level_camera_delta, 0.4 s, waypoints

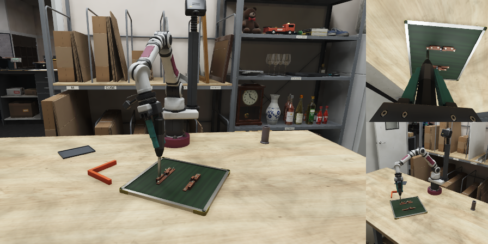R -78 285 802, 27 95 -13, 42 0 91, 33. Camera 1212, 0 25 97, 100 -2 0

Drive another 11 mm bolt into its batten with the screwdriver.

R500499500500500500469
